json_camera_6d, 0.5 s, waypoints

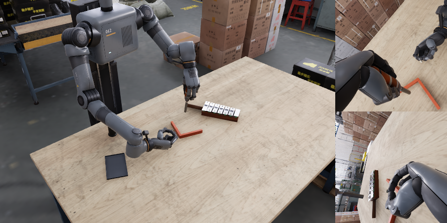R 16 96 1392, 38 -61 69, 83 55 3, 0, tips 18 40 107, 24 52 107, 6 45 64, -14 43 57. L 97 -80 1383, -8 72 69, -33 -67 66, 21, tips 17 -26 123, 25 -63 125, 6 -64 125, -14 -43 56. Base. Camera 991, -1 -81 -59
{"right": {"position": [0.016, 0.096, 1.392], "rotation": [0.403, -0.563, -0.722, 0.833, 0.553, 0.034], "gripper": 0.000, "thumb": [0.018, 0.040, 0.107], "index": [0.024, 0.052, 0.107], "middle": [0.006, 0.045, 0.064], "ring": [-0.014, 0.043, 0.057]}, "left": {"position": [0.097, -0.080, 1.383], "rotation": [-0.939, 0.174, -0.296, -0.333, -0.673, 0.661], "gripper": 0.021, "thumb": [0.017, -0.026, 0.123], "index": [0.025, -0.063, 0.125], "middle": [0.006, -0.064, 0.125], "ring": [-0.014, -0.043, 0.056]}, "base": [0.000, 0.000, 0.000]}

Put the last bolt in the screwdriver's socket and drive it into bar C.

{"right": {"position": [0.019, 0.089, 1.396], "rotation": [0.403, -0.564, -0.721, 0.833, 0.553, 0.032], "gripper": 0.000, "thumb": [0.018, 0.043, 0.106], "index": [0.025, 0.049, 0.106], "middle": [0.006, 0.045, 0.064], "ring": [-0.013, 0.043, 0.057]}, "left": {"position": [0.074, -0.073, 1.358], "rotation": [-0.958, 0.151, -0.244, -0.282, -0.655, 0.701], "gripper": 0.006, "thumb": [0.021, -0.060, 0.109], "index": [0.025, -0.049, 0.120], "middle": [0.006, -0.048, 0.117], "ring": [-0.013, -0.042, 0.056]}, "base": [0.000, 0.000, 0.000]}
